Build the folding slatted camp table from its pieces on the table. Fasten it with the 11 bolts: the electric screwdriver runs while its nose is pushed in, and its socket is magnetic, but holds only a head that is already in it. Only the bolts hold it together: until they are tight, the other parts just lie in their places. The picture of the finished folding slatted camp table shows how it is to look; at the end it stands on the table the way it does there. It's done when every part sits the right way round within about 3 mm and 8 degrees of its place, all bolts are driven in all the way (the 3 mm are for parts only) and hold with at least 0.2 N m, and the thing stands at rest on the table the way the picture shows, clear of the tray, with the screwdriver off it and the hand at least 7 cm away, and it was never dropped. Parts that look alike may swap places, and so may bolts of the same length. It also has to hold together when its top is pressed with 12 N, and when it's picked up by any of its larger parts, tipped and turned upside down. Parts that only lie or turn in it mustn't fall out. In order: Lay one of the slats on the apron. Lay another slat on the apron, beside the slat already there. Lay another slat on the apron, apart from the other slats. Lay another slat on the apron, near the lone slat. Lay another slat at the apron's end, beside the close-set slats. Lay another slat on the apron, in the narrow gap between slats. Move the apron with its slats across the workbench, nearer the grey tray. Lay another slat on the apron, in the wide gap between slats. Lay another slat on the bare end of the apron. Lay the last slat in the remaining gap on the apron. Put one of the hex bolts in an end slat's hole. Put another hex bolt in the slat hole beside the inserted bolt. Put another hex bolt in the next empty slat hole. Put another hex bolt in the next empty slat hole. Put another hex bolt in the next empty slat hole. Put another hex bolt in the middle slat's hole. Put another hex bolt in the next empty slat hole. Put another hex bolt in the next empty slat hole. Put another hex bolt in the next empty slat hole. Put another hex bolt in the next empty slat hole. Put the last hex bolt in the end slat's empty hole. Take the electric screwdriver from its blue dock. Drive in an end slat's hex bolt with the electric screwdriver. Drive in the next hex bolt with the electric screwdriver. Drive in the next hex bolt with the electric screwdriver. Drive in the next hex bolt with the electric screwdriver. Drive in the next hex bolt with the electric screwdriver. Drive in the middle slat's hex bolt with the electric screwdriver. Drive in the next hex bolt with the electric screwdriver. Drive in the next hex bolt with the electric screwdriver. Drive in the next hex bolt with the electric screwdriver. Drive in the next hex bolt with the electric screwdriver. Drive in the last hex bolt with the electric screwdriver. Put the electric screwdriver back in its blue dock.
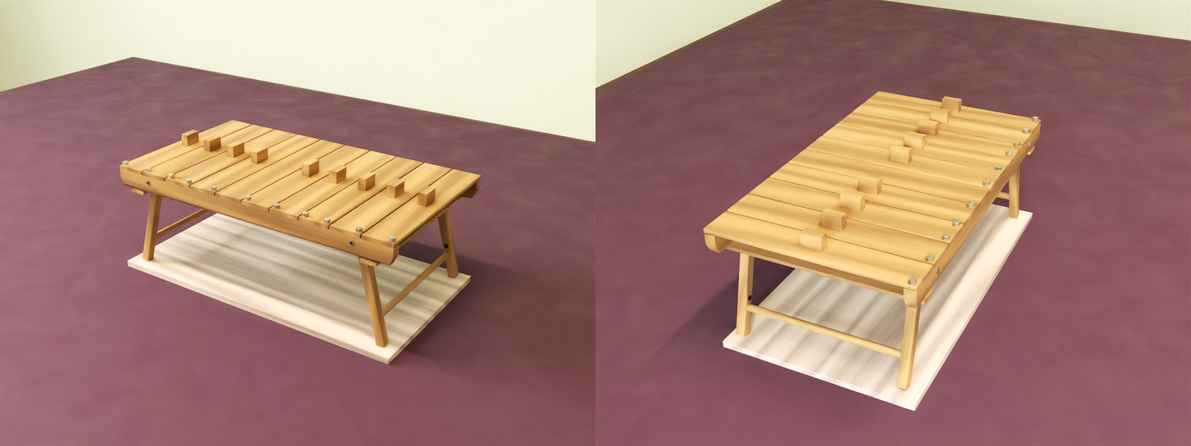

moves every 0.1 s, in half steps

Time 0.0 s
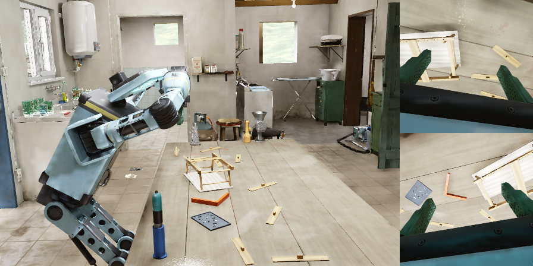C512 R475575686500600500499500600110e463556619 L468593773500600500498500600110e413535827

hold
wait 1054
L500492500
L500480500
L499460497
L499442497
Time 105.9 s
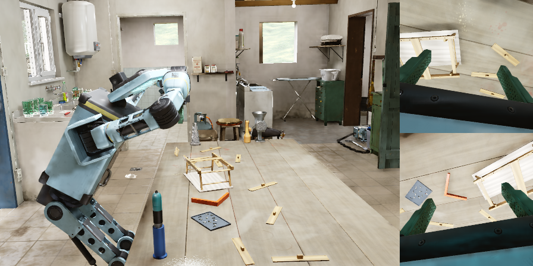C512 R475575686500600500499500600110e463556619 L468588773500600499498501600110e412534827

L499442497
L501458498
L502476501
hold
L500498500
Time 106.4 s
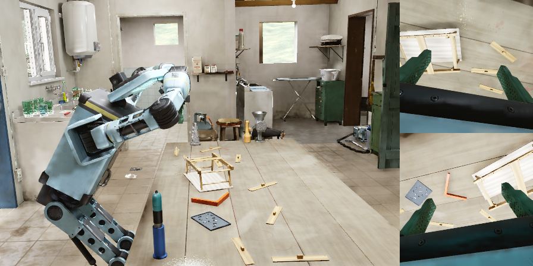C512 R475575686500600500499500600110e463556619 L468578773500600500498500600110e410531824

hold
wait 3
L503500504499500497500
L509500509498502495500
L515500514500502491500
L524498520500502487500e487504509
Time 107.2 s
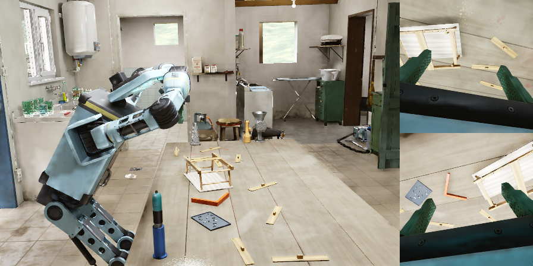C512 R475575686500600500499500600110e463556619 L470578775506600499500501600110e410532826

L529496527497504483500
L534496534497506479500e477510516
L540494541500506473500
L544490548501508470500e469514518
L546490556504510469500e466516519
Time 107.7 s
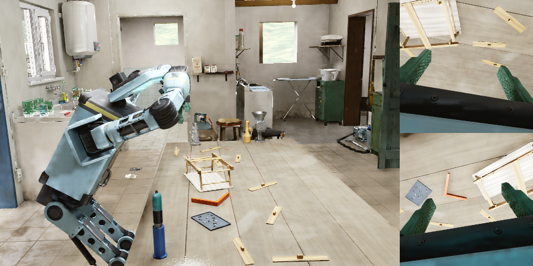C512 R475575686500600500499500600110e463556619 L481576786529596497507501600110e403535830

L549486564506510465500e466522524
L551484569507512461500e465528526
L553482574511514459500e465534527
L551480578516516459500e465540527
L549476582521518457500e467544526
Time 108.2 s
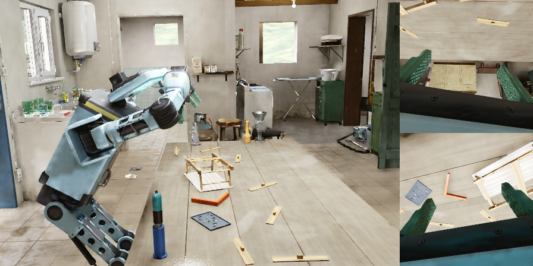C512 R475575686500600500499500600110e463556619 L496571806562579499518487597110e394543837

L547476583526520455500e469550527
L544476579531522455500e472554526
L542478574535522455500e477560524
L542480565540522455500e482564523
L540480555545522453500e490568522
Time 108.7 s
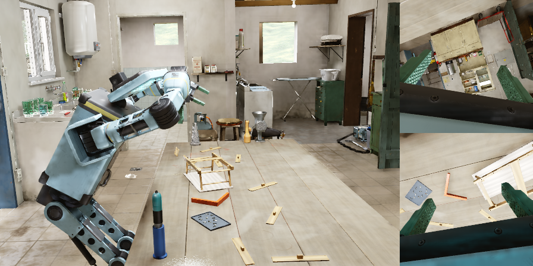C512 R475575686500600500499500600110e463556619 L508565826589545503524447582110e387558844

L539478543549522453500e496570518
L537476529549520453500
L536474517547518454500
L536466508545516453500
L531466500540514453500
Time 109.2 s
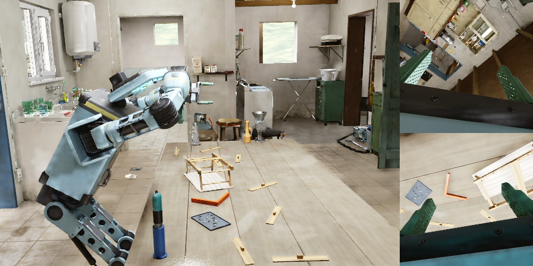C512 R475575686500600500499500600110e463556619 L518558831600501496503411546110e389577848

L529466490536516453500e531556500
L527466480533516454500e539554497
L526470473532518458500
L524480460529522463500
L521484452529524467500e549532490
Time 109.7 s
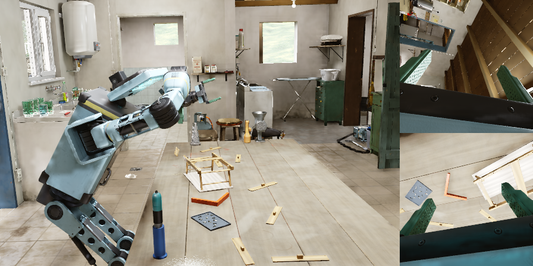C512 R475575686500600500499500600110e463555618 L524550823590466473471407520110e399589847

L520500441531528473500
L518514431534532481500
L517522424536532486500e553510483
L518540416539534492500
L518554413543536498500
